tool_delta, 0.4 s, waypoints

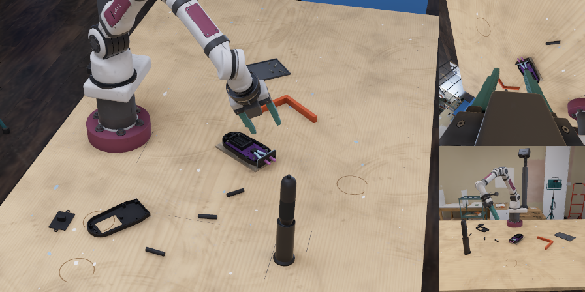R 93 951 1336, 32 87 38, -93 36 -6, 48. Camera 1160, -1 60 80, 100 1 0

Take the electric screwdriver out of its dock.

R571472448481533460500
